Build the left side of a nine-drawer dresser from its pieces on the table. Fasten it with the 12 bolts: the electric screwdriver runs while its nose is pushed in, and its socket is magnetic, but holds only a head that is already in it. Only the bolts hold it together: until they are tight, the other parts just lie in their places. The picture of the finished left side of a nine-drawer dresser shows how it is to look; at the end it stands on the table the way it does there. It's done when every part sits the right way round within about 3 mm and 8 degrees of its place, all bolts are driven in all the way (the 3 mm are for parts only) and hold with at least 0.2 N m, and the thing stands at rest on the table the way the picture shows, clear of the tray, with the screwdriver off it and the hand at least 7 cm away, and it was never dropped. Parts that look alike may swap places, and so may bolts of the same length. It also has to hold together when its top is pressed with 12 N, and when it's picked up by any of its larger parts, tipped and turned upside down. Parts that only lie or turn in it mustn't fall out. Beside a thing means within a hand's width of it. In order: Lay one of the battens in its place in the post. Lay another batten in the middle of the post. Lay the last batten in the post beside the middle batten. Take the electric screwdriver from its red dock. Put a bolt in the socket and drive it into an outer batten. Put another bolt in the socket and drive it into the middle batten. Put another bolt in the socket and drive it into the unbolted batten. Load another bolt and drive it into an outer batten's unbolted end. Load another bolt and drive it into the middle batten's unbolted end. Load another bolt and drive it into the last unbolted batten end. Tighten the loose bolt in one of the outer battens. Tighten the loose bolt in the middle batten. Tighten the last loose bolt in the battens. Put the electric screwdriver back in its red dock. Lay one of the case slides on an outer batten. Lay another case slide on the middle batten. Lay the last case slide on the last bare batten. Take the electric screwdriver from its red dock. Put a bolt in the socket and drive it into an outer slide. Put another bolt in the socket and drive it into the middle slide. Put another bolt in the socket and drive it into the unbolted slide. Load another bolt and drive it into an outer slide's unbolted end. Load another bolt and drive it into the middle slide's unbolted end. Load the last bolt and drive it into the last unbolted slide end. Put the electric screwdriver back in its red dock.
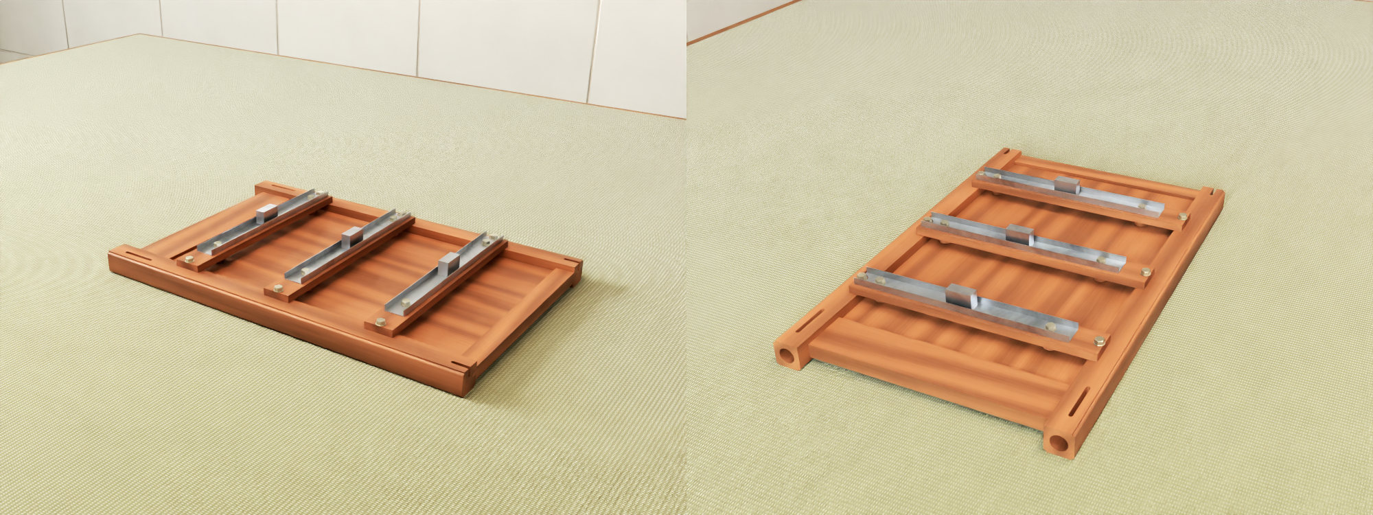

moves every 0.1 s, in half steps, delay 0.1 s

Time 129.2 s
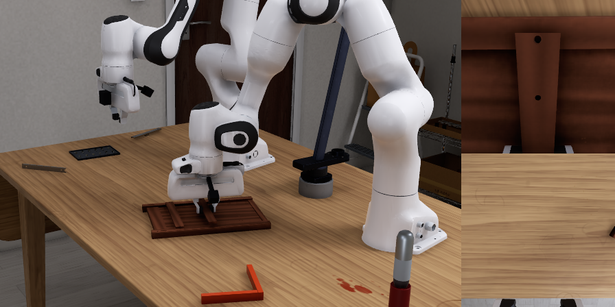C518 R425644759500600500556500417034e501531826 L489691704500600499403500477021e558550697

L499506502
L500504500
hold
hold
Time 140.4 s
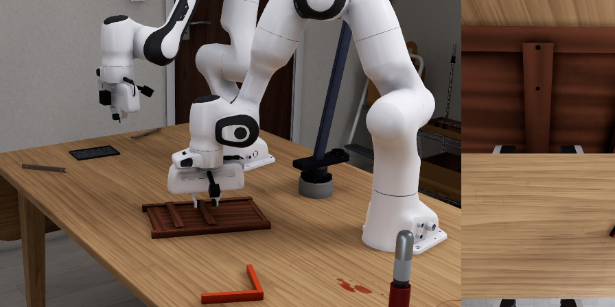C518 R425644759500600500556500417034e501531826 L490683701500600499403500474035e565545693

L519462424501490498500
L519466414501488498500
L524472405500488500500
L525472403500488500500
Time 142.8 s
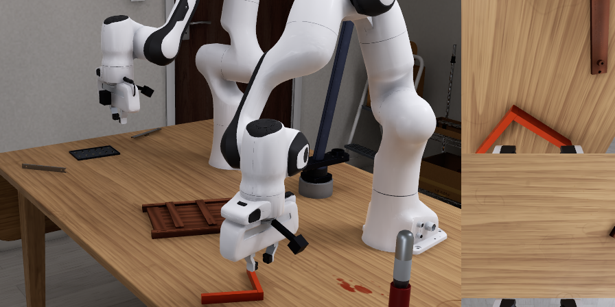C518 R425644759500600500556500417034e501531826 L521670579501600500433501426035e565545655

L526508399499488502500e468536459
L524508405498488499500
L521506416498488499500
L518506432499490502500
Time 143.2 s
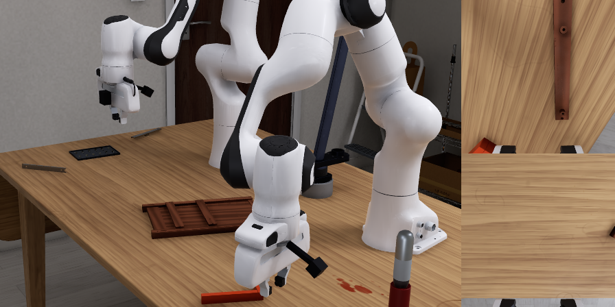C518 R425644759500600500556500417034e501531826 L526672558501600501440501420035e559552646

L512504453499494502500
L507502469498496499500
L503500484
hold
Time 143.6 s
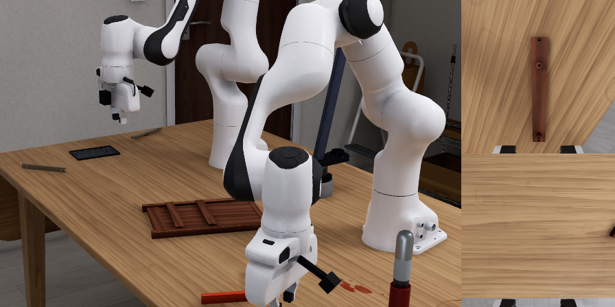C518 R425644759500600500556500417034e501531826 L528673549500600501444501417035e558555642

hold
hold
L500500500
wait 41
L498504501
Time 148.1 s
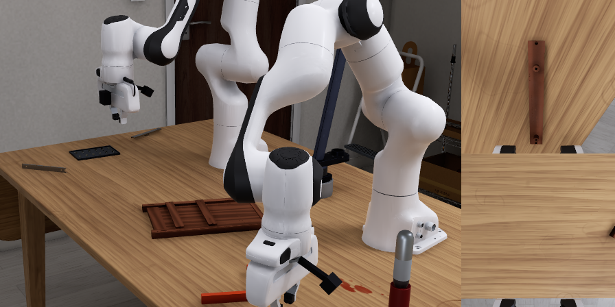C518 R425644759500600500556500417034e501531826 L529673548500600500444500417035e558555641

L494512505
L489524509
L481536515
L473550521
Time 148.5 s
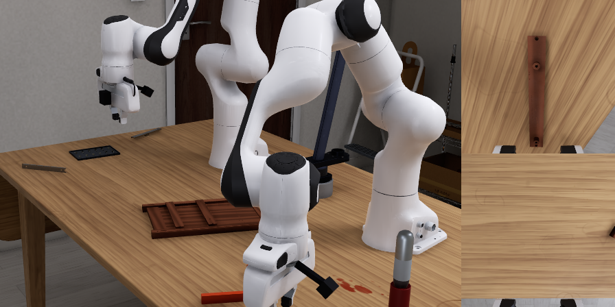C518 R425644759500600500556500417034e501531826 L526677550500600500444501417035e556557641

L470564522500502500500
L475568522e469538493
L480560517
L488544511
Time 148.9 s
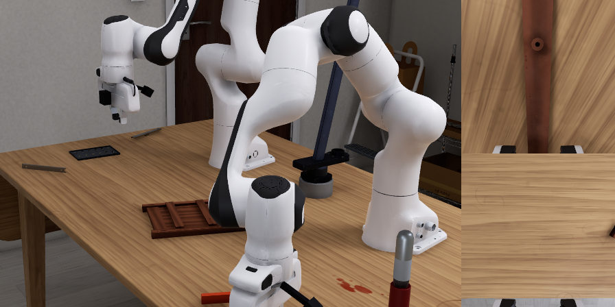C518 R425644759500600500556500417034e501531826 L521691555501600500443501418035e550565639

L494530505499500502500
L498518499
hold
L500502500
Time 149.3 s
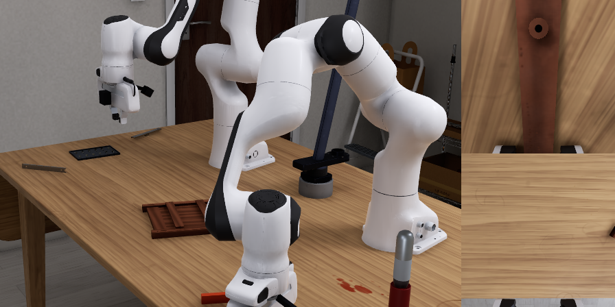C518 R425644759500600500556500417034e501531826 L520695555500600500443500418035e548567638

hold
L500500500500500500466
hold
hold
hold
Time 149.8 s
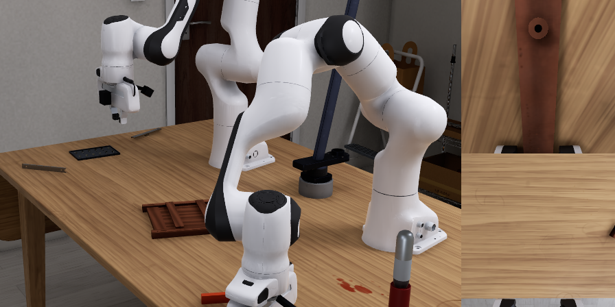C518 R425644759500600500556500417034e501531826 L520695555500600500443500418021e548567638

hold
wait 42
L500496500
R501500498 L500490500
R504500495497502497500 L499480502
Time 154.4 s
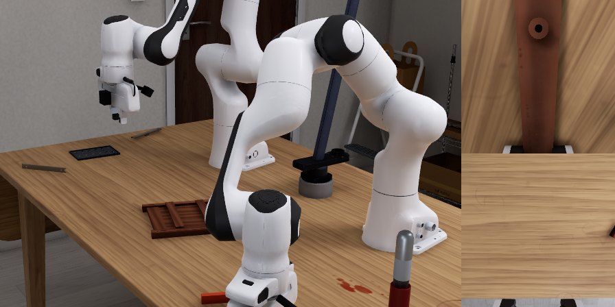C518 R425644759500600500556500417034e501531826 L520694555500600500443500418021e549567638

R505500489493504494500 L500468506502502501500
R510500482490506491500 L497454516505504504500
R514500475487508488500 L491444529507506506500
R516498467482512484500e487502502 L483436543510510509500
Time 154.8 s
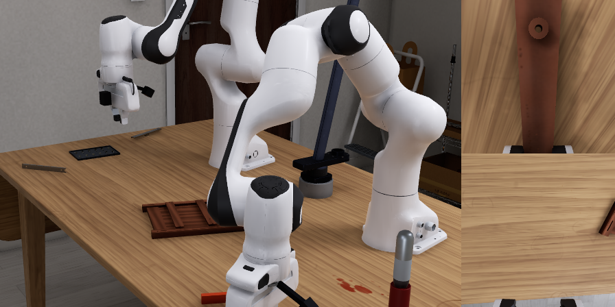C518 R427644755506600493552490415034e500531826 L520685558497600503441500419021e553560641

R519496464479516479500 L478434558516512511500
R520494462478516477500 L474434572519514514500e545448530
R520494460478516477500 L469438583520516518500
R521494458478516477500 L467444590521518521500
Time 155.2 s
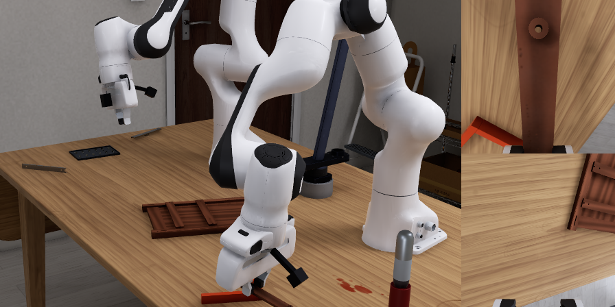C518 R431643747520595475538469413034e498531825 L514671573487598515433502426021e563548648

R523494459478514477500 L467452590523518521500
R522494461478514475500 L466460592523518521500
R522496461478514475500 L466468592522518523500
R522496461479514473500 L464478594522518525500
